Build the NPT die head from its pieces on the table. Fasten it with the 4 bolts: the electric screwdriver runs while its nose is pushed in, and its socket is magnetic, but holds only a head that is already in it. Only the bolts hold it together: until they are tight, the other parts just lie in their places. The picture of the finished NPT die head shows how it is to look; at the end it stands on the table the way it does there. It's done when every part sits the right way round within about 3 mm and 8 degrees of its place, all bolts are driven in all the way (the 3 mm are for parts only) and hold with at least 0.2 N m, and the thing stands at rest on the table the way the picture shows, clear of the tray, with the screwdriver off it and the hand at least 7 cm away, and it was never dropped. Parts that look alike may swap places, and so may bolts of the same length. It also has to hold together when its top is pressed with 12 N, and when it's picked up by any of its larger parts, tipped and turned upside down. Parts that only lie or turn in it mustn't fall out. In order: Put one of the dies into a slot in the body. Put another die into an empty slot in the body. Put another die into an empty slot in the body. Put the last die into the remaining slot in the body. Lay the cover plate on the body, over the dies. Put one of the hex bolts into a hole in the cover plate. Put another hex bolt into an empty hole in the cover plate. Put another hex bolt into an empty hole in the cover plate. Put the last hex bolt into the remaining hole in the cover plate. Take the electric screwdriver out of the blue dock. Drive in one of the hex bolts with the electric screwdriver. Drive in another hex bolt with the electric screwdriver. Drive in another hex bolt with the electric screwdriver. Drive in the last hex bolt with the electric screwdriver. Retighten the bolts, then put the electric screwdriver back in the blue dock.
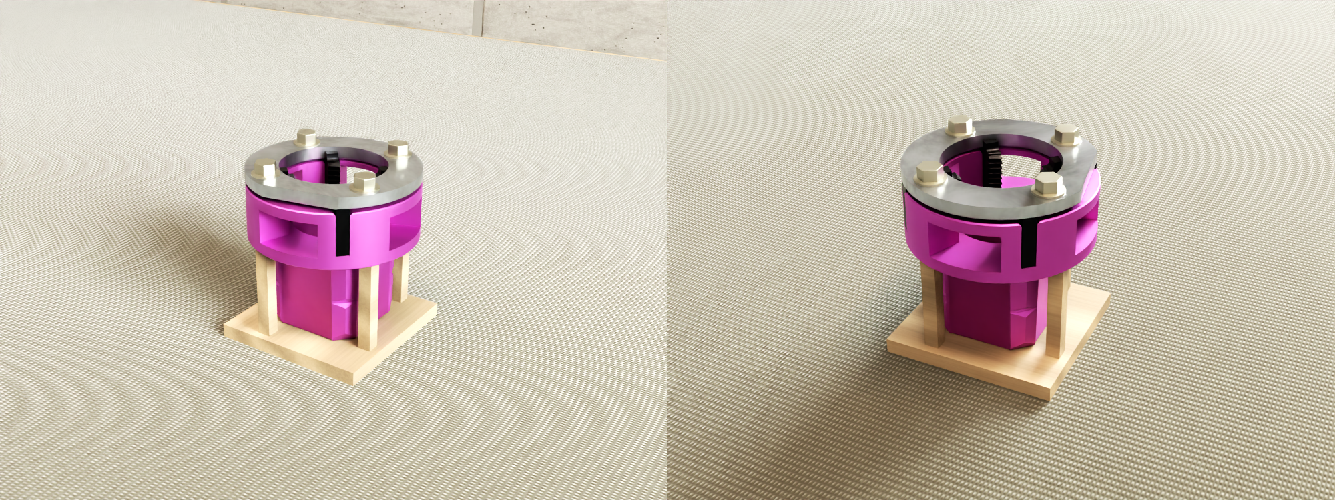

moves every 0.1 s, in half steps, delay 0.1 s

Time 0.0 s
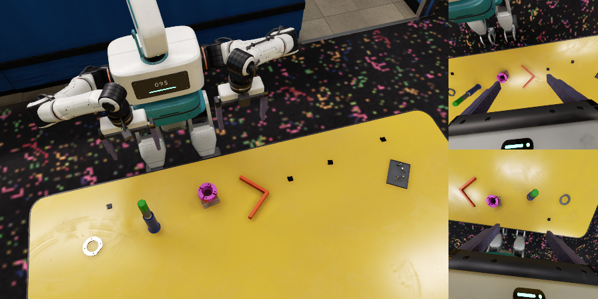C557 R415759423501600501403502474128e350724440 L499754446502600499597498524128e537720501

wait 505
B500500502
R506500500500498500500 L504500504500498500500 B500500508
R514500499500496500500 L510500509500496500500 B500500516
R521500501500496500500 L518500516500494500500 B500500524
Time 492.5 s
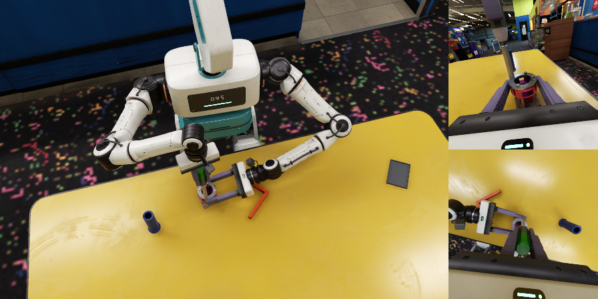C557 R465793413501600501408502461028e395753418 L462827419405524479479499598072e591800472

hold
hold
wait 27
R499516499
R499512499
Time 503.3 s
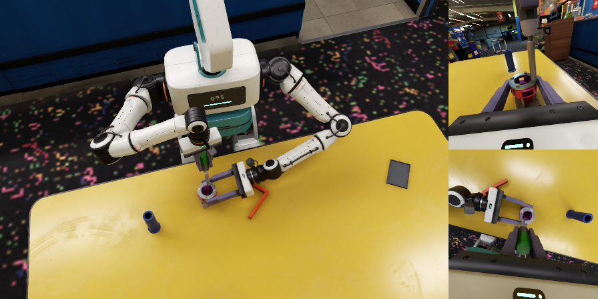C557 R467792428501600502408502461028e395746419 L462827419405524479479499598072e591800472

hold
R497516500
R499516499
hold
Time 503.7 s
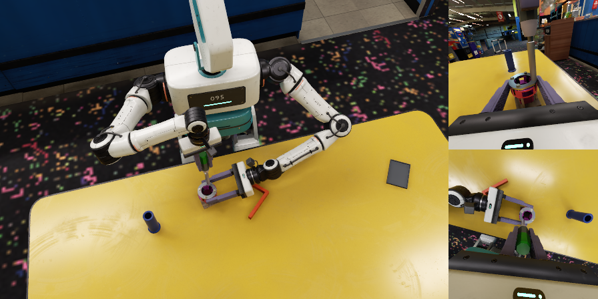C557 R467793428501600501408502461028e395746419 L462827419405524479479499598072e591800472

R499516499
R497516500
R497516500
hold
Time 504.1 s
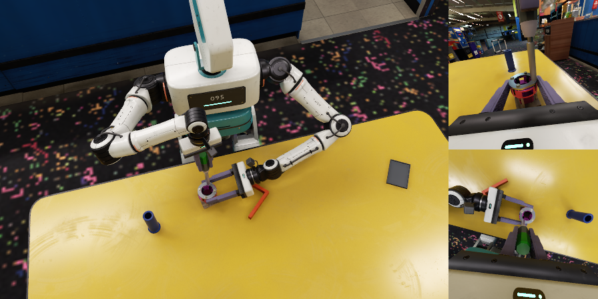C557 R467793428501600501408502461028e395747419 L462827419405524479479499598072e591800472

R499516499
hold
hold
R497516500
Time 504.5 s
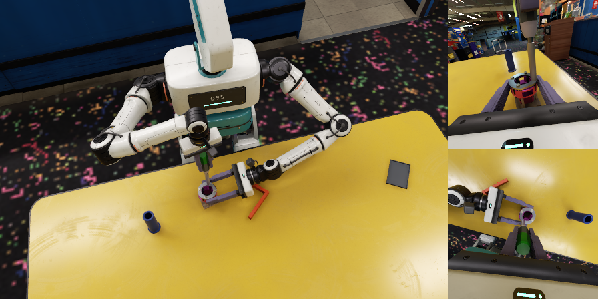C557 R467793428501600502408502460028e395747419 L462827419405524479479499598072e591800472

Re522578482
hold
hold
hold
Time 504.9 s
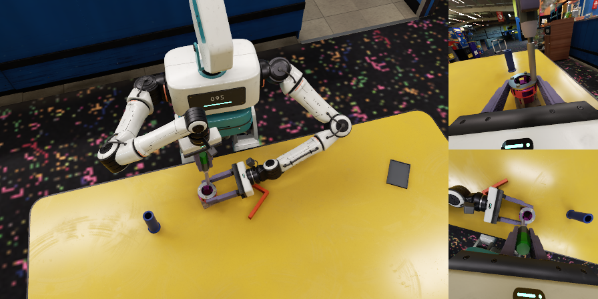C557 R467793428501600501408502461028e398755417 L462827419405523479479499598072e591800472

hold
hold
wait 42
R497514500
R497510500e493494502
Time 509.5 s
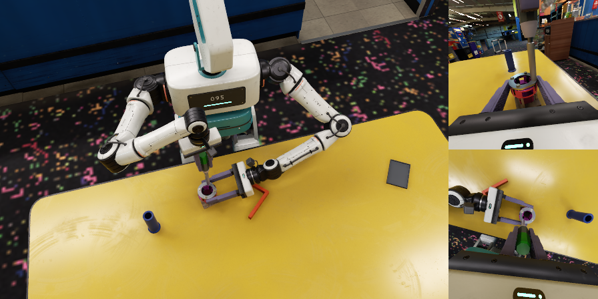C557 R467793428502600501408502461028e398755417 L462827419405524479478499598072e591800472

R499500501
R499490501e496476504
R496482499e490468507
R491474495e485462511
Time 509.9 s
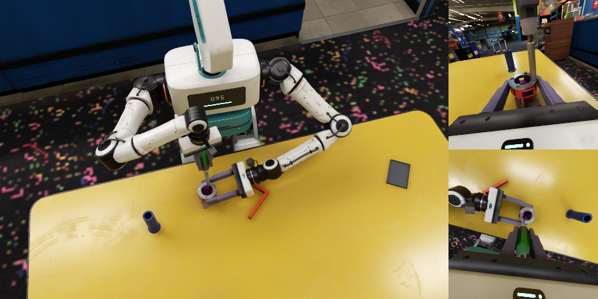C557 R467792428501600501408502461028e397752418 L462827419405524479478499598072e591800472

R481474488e476460514 L500500500500500500514
R475484477e465468517 L500500500500500500506
R471494473e461476519
R474502478e464482518
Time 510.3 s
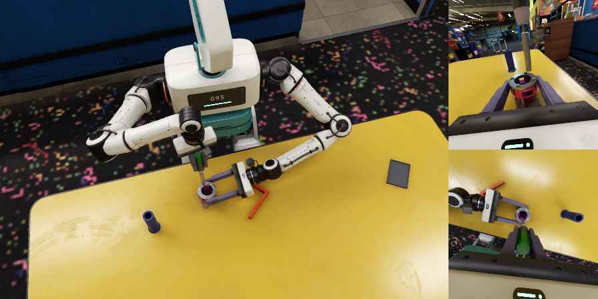C557 R462788424501600502408501461028e392744421 L462827419405524479479499598072e591800472

R480506484e472486515
R488508492e483490509
R496506499e490490507
Re495488506 L500504500
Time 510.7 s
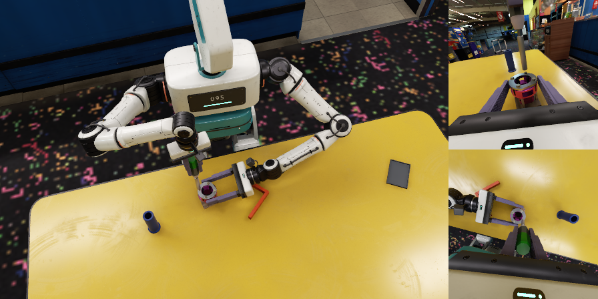C557 R458789421501600501408501461028e386741424 L462827419405524479478499598078e591800472

R500500500 L500506500
L500506500
L500506500500500500497
L501506499
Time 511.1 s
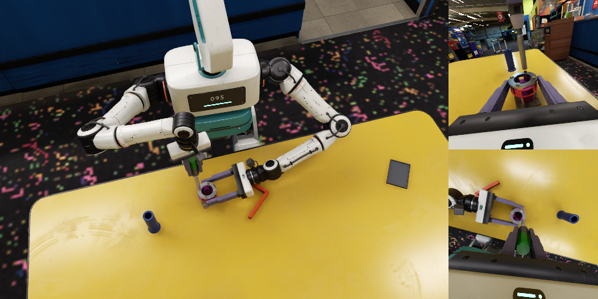C557 R458789421501600501408501461028e385740425 L462828419405524479479499598078e590801473

hold
L501502499
hold
L500500500500500500496
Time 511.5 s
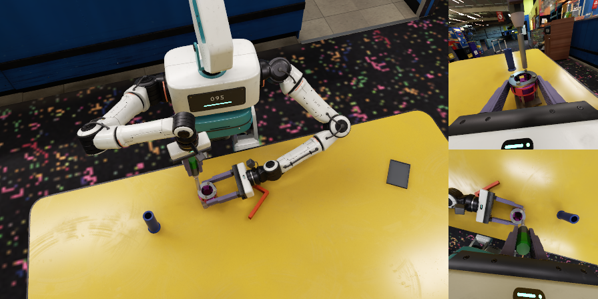C557 R458789421501600501408501461028e385740425 L462829418405523479479499598075e590801473

hold
hold
L501502499500500500493
hold
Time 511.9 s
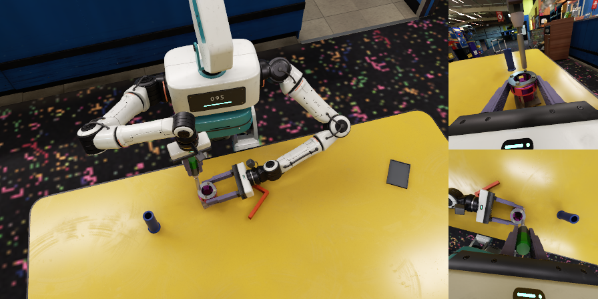C557 R458789421501600501408501461028e385740425 L462829419405523480479499598072e590801473

hold
L501502499500500500504
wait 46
R500500500
hold
R500502500
R500504500
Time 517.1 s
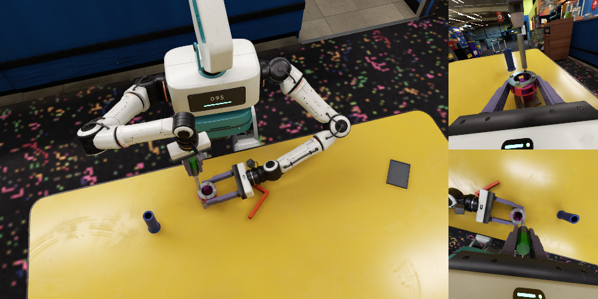C557 R458790421501600501408501461028e385740425 L462829419405523480479499598072e590801473

R500504500
R500504503
R499504501
R499502499
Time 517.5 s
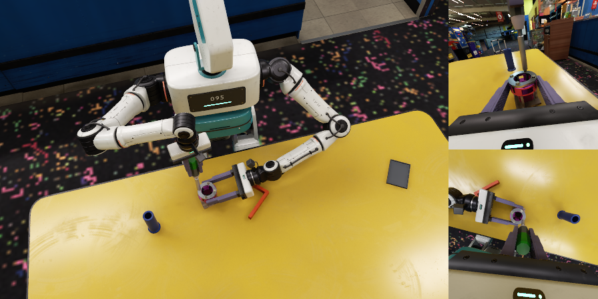C557 R458791422501600501408501461028e385741424 L462829419405523480479499598072e590801473

hold
hold
hold
R500502500
hold
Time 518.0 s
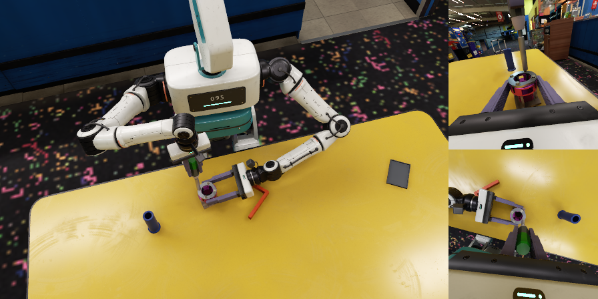C557 R458791421501600502408502461028e385741425 L462829419405523480479499598072e590802473

hold
hold
hold
hold
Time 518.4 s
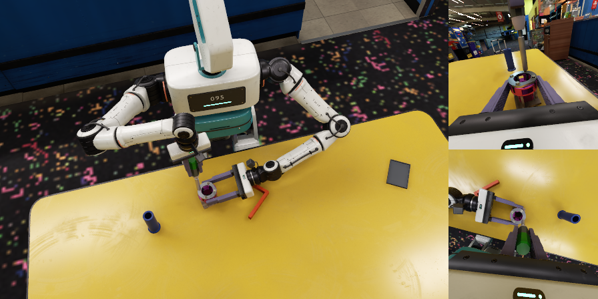C557 R458791422501600501408501461028e385741425 L462829419405523480479499598072e590802473

R501504499
R501506499
hold
R499506499
hold
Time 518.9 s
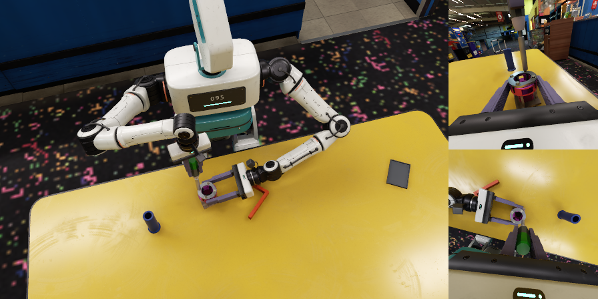C557 R458791422501600501408501461028e385741424 L462829419405523480479499598072e590802473

hold
R500506500
hold
hold
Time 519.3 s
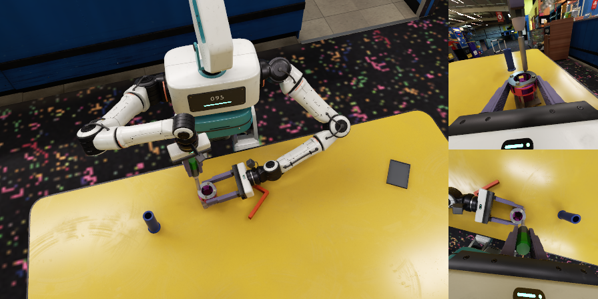C557 R458791422501600501408502461028e385741424 L462829419405523480479499598072e590802473

R500506497
R500508497
hold
hold
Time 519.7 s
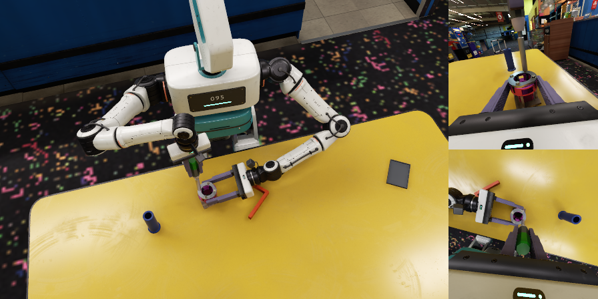C557 R458792421502600501408502461028e385741424 L462829419405523480479499598072e590802473

hold
hold
Re516552480
hold
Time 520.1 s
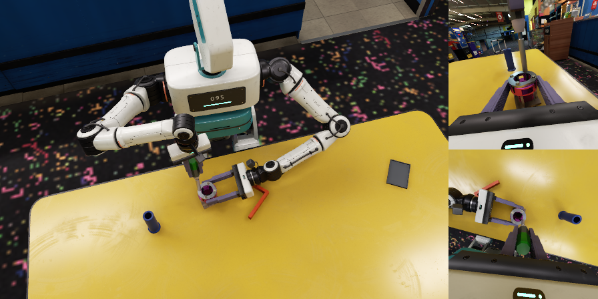C557 R458792421502600501408502461028e385741424 L462829419405523480479499598072e590802473

hold
hold
hold
R497510500
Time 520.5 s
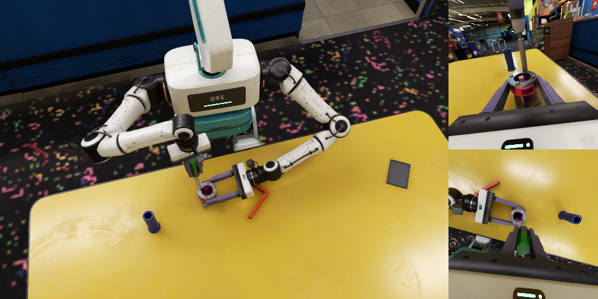C557 R458792421502600501408502461028e386748422 L462829419405523480479499598072e590802473

R497512500
R499510499
R499510499
R497512500
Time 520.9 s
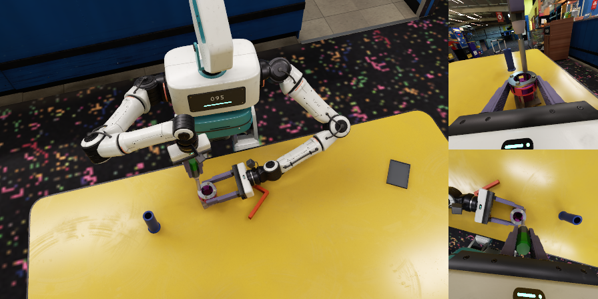C557 R458793421502600501408502460028e386748422 L462829419405523480479499598072e590802473

R497512500
R497512500
hold
hold
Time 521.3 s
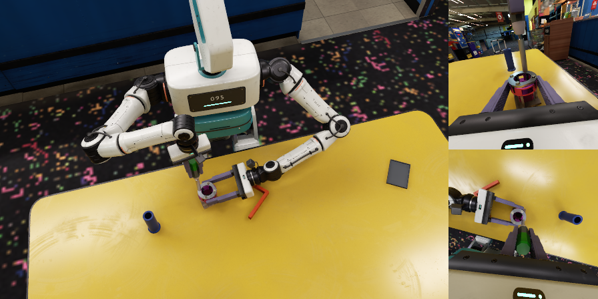C557 R458793421502600501408502461028e386749422 L462829419405523480479499598072e590802473

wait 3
Re511534488
Le501490496
hold
hold
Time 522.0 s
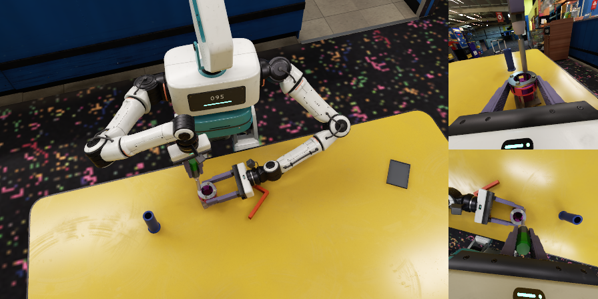C557 R458793421502600501408502461028e388752420 L462829419405523480479499598072e590801473

hold
hold
hold
hold
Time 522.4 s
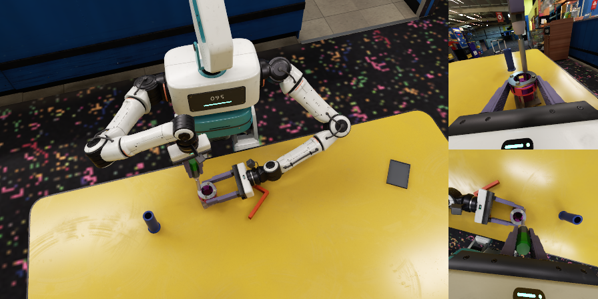C557 R458793421502600501408502461028e388753421 L462829419405523480479499598072e590801473

hold
hold
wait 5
R499510501e497494503
R499506501
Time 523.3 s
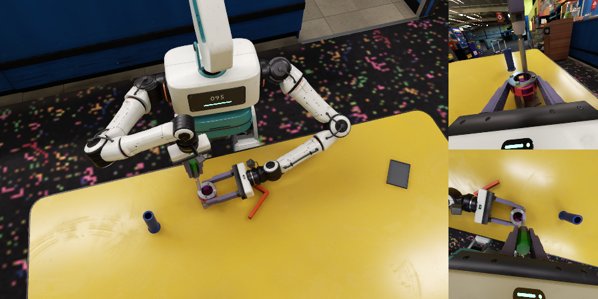C557 R458793421502600501408502461028e388753421 L462829419405523480479499598072e590801473

R499496501e497482503
R499488499e496474504
R503484500e500468506
R507474498e507460507
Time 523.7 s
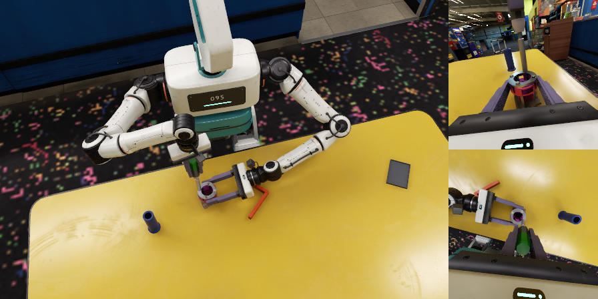C557 R458792421502600501408502461028e387749421 L462829419405523480479499598072e590801473

R520474496e513456507
R530484495e520460505
R539492496e528462502
R545496495e534464501
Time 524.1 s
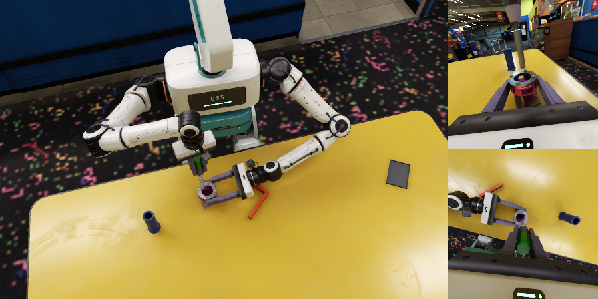C557 R463787421500600502408501461028e390740423 L462829419405523480479499598072e590801473

R541500497
R532506494
R521510495
R511514497
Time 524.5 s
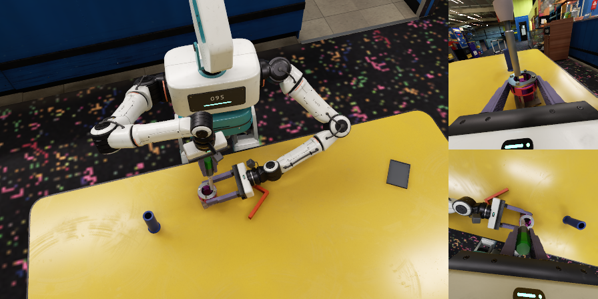C557 R471788420501600501408501461028e398735422 L462829419405523480479499598072e590801473

R504514498
R501510499
R500506500
hold
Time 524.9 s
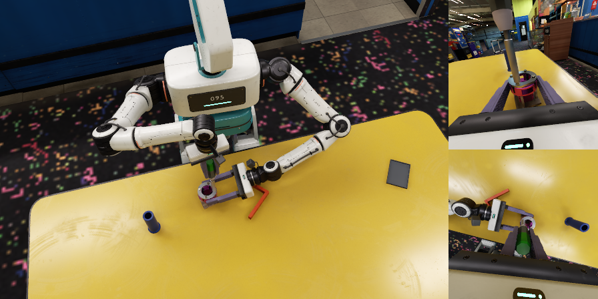C557 R472791419501600501408501461028e399737421 L462829419405523480479499598072e590801473

R499502501
hold
hold
hold
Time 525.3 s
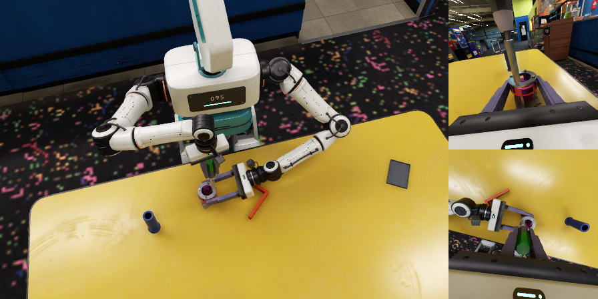C557 R472791419501600501408502461028e398737421 L462829419405523480479499598072e590801473

hold
hold
hold
hold
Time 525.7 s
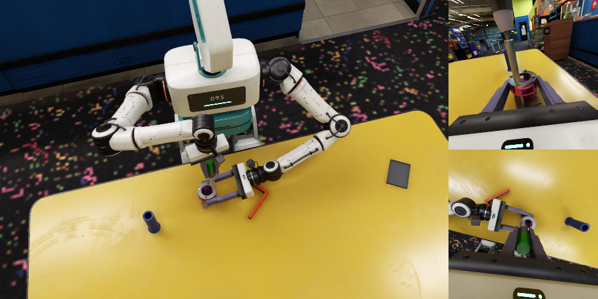C557 R472791420501600501408501461028e398737421 L462829419405523480479499598072e590801473

hold
R500504500
R500506500
hold
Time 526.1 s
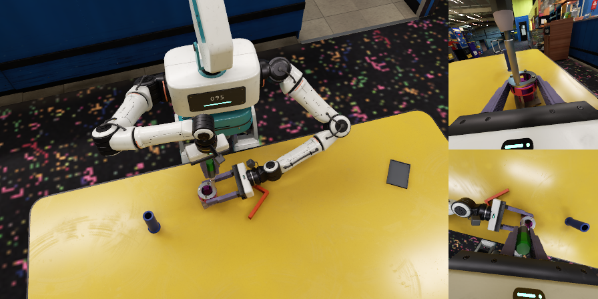C557 R472791420501600501408501461028e398737421 L462829419405523480479499598072e590801473

R500506500
hold
R500508500
hold
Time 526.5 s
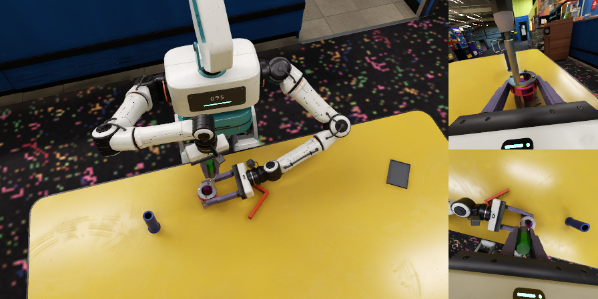C557 R472791420501600501408501461028e398737421 L462829419405523480479499598072e590801473

hold
hold
hold
hold
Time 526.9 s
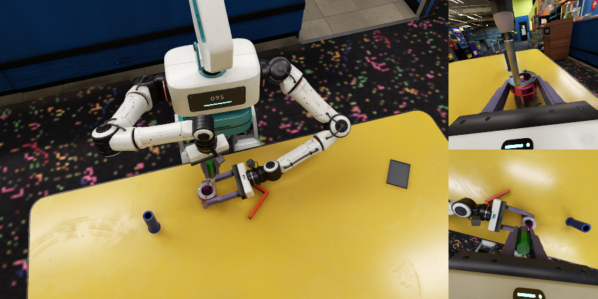C557 R473792420502600501408502461028e398737421 L462829419405523480479499598072e590801473

hold
hold
hold
hold
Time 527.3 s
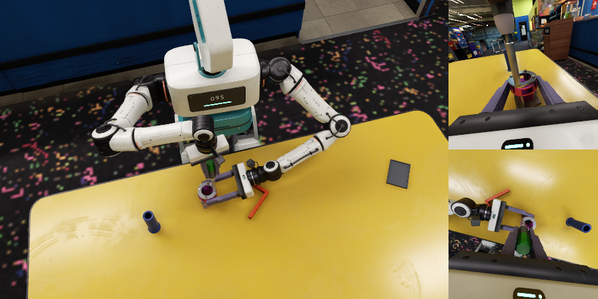C557 R473792420502600501408502461028e398738421 L462829419405523480479499598072e590801473

hold
Re513548482
hold
hold
